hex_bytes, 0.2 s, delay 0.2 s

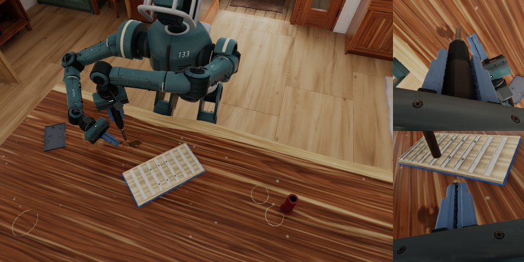R -355 988 691, 83 33 -44, -46 -2 -89, 2. L -305 802 683, 0 100 -1, -93 0 -36, 28. Base. Camera 1072, -1 80 61, 100 1 0

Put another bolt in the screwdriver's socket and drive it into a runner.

8207DC8707F986B807FFF800800800800800800FFF800800800
